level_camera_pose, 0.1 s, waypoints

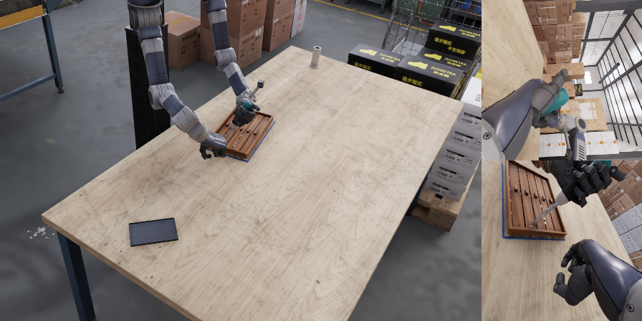R -28 1053 1329, 0 100 0, 88 0 47, 4, tips 18 33 106, 18 61 108, 6 44 75, -10 40 66, -21 39 60. L 45 898 1432, -59 -52 -62, -58 -27 77, 0, tips 64 -97 78, 21 -40 85, 5 -32 75, -11 -29 67, -29 -49 77. Base. Camera 1115, 4 62 78, 100 -7 0
R493763582500600500588500547004t500500500i500500500m500500500r500500500l500500500 L511724608441448438442473577000t500500500i500500500m500500500r500500500l500500500 B500500500

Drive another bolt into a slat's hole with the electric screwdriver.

Rt500501499i500499499l500500501 L510723608440451437441475577000t500501503i501500495m500498495r500499497 B500501500
